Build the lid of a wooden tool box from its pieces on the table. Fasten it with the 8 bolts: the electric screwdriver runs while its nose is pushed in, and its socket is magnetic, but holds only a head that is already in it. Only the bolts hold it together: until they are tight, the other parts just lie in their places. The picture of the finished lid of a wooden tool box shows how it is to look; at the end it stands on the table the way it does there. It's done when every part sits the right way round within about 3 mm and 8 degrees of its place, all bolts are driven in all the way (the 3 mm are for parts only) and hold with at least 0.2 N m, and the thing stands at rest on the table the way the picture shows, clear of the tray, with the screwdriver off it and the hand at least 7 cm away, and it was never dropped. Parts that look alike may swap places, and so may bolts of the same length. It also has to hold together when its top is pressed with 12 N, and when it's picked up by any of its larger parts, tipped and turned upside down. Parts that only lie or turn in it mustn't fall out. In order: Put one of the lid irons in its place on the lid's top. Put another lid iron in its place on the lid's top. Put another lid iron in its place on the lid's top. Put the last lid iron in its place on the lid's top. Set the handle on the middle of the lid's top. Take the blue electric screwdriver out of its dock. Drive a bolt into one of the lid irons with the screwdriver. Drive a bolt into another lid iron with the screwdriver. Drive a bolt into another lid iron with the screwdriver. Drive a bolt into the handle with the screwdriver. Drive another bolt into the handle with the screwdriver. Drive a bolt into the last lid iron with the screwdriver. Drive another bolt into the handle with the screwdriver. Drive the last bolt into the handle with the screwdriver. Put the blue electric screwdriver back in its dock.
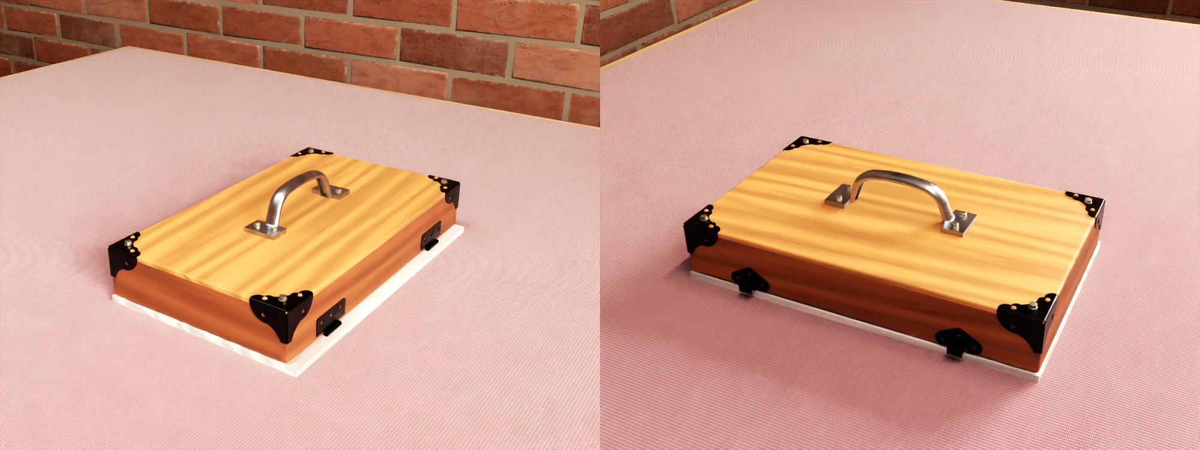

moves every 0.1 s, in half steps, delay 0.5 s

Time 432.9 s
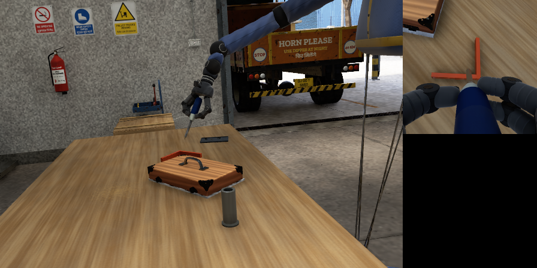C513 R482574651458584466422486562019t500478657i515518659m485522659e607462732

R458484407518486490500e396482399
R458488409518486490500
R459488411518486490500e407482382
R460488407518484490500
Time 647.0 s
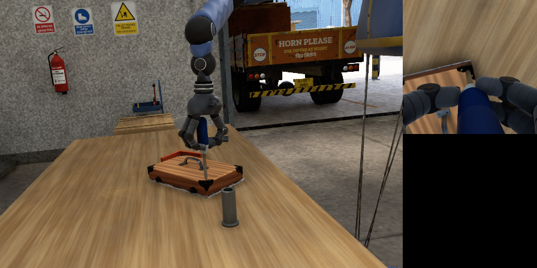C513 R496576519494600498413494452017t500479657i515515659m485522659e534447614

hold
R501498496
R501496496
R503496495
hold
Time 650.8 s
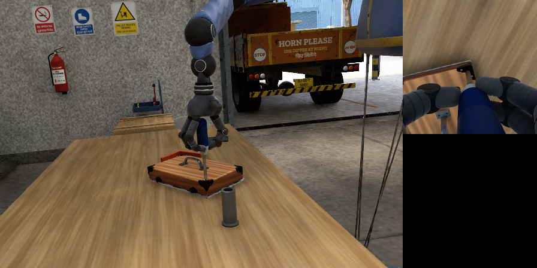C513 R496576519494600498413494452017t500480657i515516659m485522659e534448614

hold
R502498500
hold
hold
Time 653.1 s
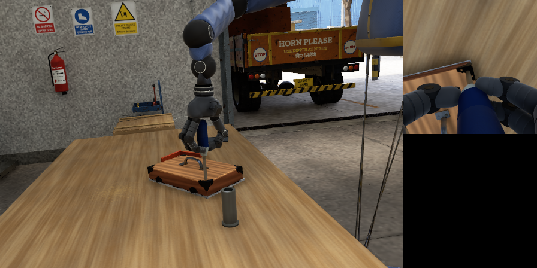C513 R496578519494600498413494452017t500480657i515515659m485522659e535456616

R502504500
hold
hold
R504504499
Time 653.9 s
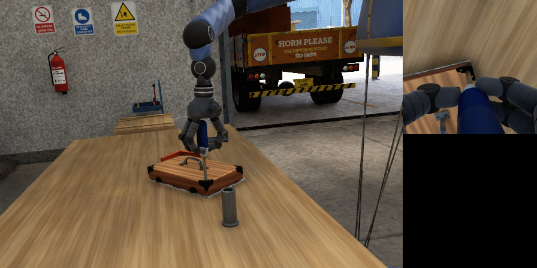C513 R496578519494600498413494452017t500480656i515515659m485522659e535456616

hold
hold
R502504500
hold
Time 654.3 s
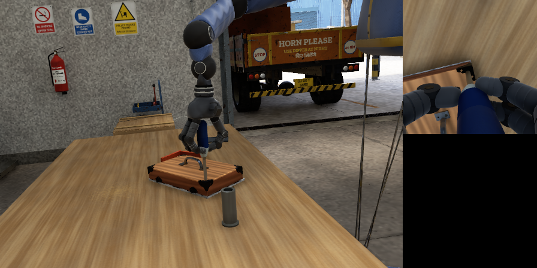C513 R496578519494600498413494452017t500479656i515515659m485522659e535456616

hold
R503504497
hold
hold
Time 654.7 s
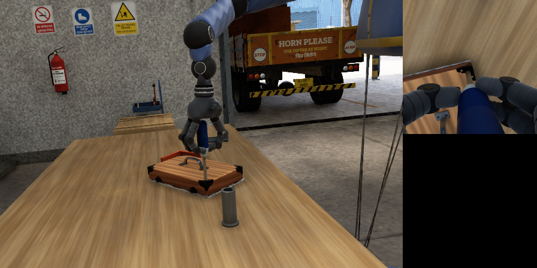C513 R496578519494600498413494452017t500479656i515515659m485522659e535456616

hold
hold
R503506497
hold
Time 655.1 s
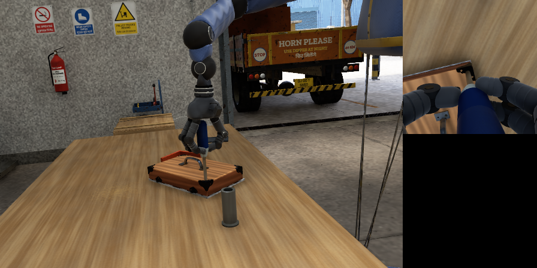C513 R496578519494600498413494452017t500480656i515515659m485522659e535456616

hold
R502504500
hold
hold
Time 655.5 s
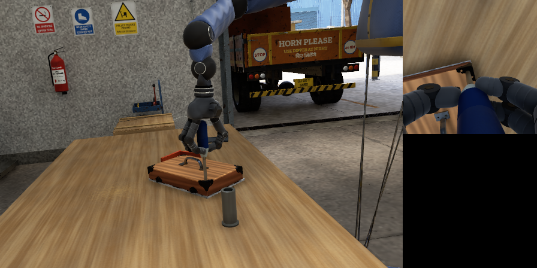C513 R496579519494600498413494452017t500480656i515515659m485522659e535457616

hold
hold
hold
hold
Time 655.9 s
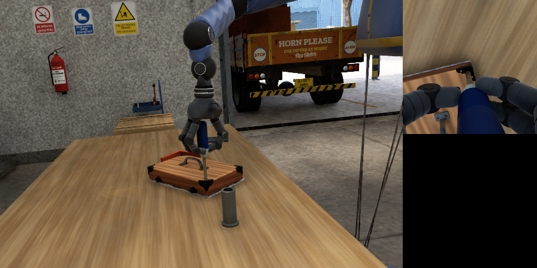C513 R496579519494600498413494452017t500480656i515515659m485522659e535457616

hold
hold
hold
hold
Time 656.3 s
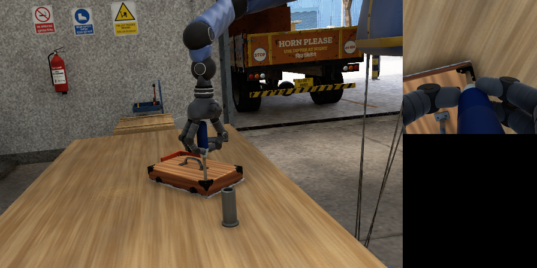C513 R496579519494600498413494452017t500480656i515515659m485522659e535457616

hold
R503504497
hold
R502504500m500483492
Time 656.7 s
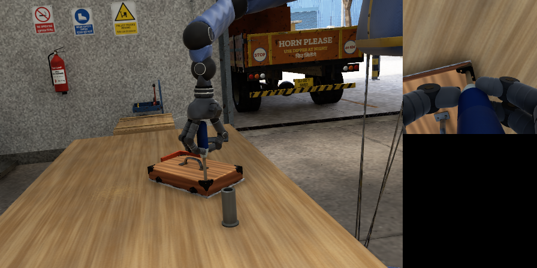C513 R496579519494600498413494452017t500480656i515515659m485522659e535457616

R502504500
hold
hold
hold
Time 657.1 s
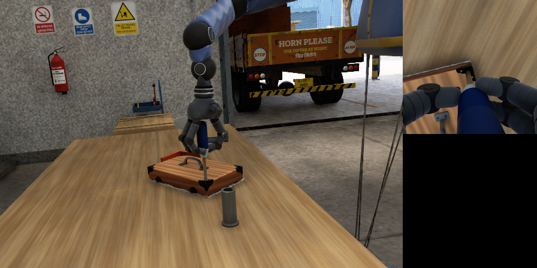C513 R496579519494600498413494452017t500480656i515515659m485522659e535457616

hold
hold
hold
hold
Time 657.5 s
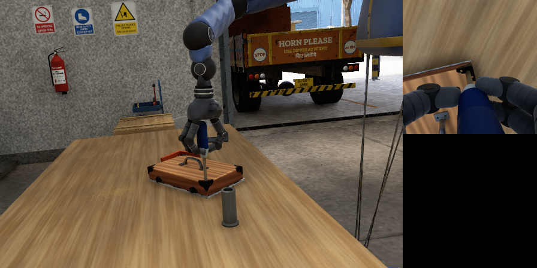C513 R496579519494600498413494451017t500479656i515515659m485522659e535457616

hold
hold
hold
R503500497
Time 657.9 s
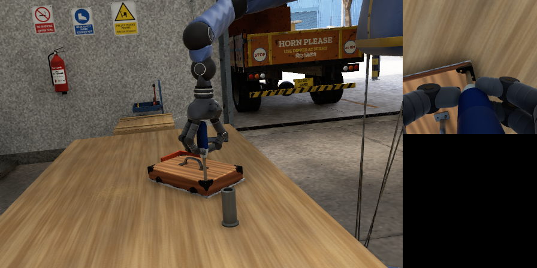C513 R496579519494600498413494452017t500479656i515515659m485522659e535457616

R503496497
R504494499
R504494501498500500500
R505494505493500504500
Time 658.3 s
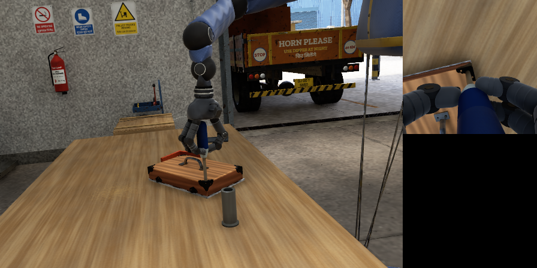C513 R496579519494600498413494452017t500479656i515515659m485522659e535457616

R509494514484500510500m500483491
R516496523476500514500
R519500528471500515500e525528624
R519502528469500515500
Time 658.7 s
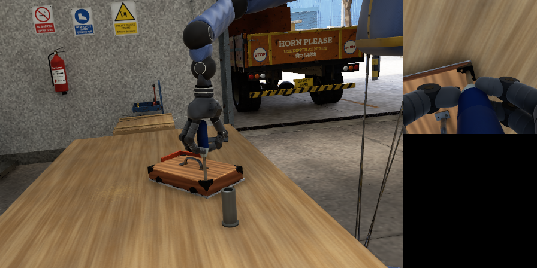C513 R496578519494600498413494452017t500479657i515515659m485522659e535457616

R517502527471500515500
R516504523473500515500
R512498516480500511500
R509492510489500505500
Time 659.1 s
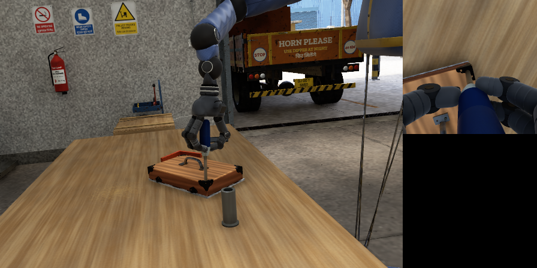C513 R498579522486598485414481453017t500479657i515515659m485522659e537459630

R505484503
R504478499e500488510
R502474500
R502476501
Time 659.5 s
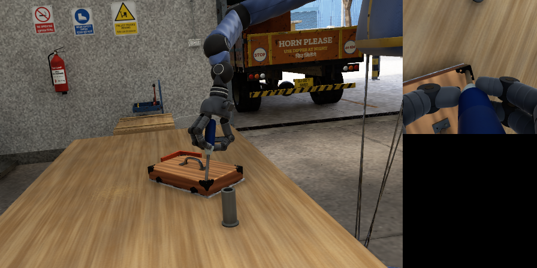C513 R500580527476591466417463459017t500479657i515515659m485522659e544466655

R502484500500500500500
hold
R501496498
hold
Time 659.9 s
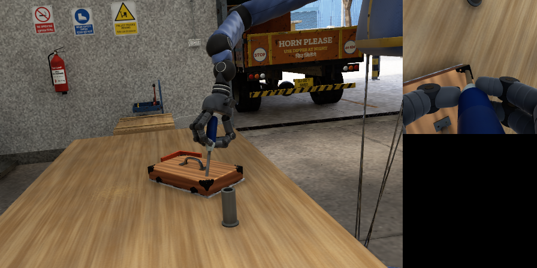C513 R501576528475590463417461460017t500479657i515515659m485522659e546467661

hold
hold
R504496499
hold
hold
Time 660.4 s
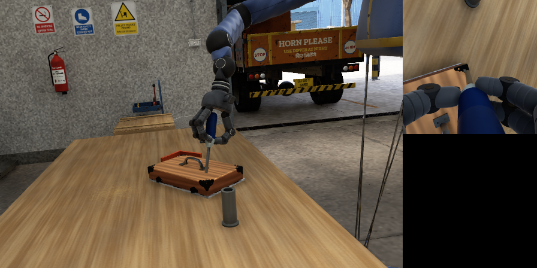C513 R501574528475590463417461460017t500479657i515515659m485522659e546465662

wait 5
R501496498
hold
hold
hold
hold
Rt500512495
hold
hold
Rt500512494
hold
hold
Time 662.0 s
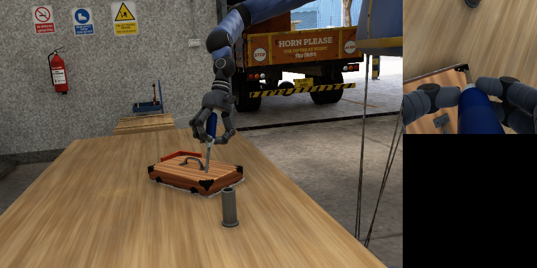C513 R501574528475590463417461460017t500479657i515515659m485522659e546465662

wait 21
R503492505
R503486514
R501478533500504498500e509484529
R501472549501508496500
R501468567503510495500
R502468580503512493500e522474561
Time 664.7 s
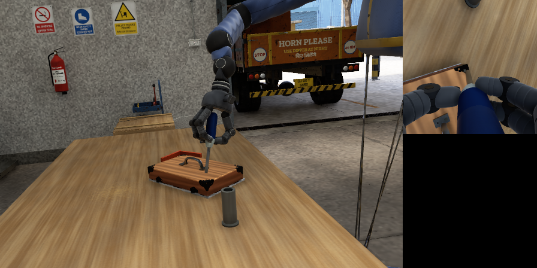C513 R501574528475590463417461460017t500479657i515515659m485522659e546465662

R500474588502516491500
R500480590502516489500m500482490e529478561
R501484592504518489500
R499484593504518491500e532478558
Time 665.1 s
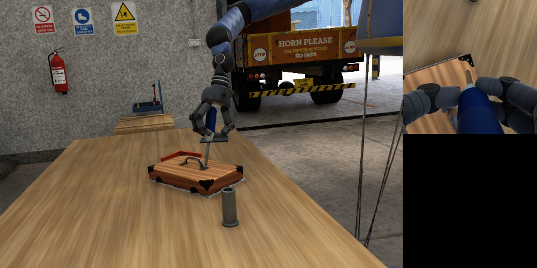C513 R501570537475590464415462463017t500479657i515515659m485522659e548462668

R501488592504518491500
R501488592504518491500e535482555
R501492592504518491500
R499492593502518491500e536484551
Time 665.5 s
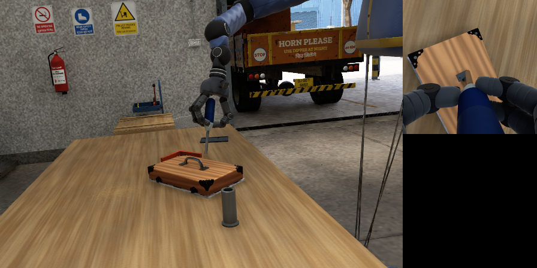C513 R501565557477592468409468473017t500479657i515515659m485522659e554457681

R501494592504518491500
R501494592504518493500
R501496592504518493500e539488544
R503500592504518493500
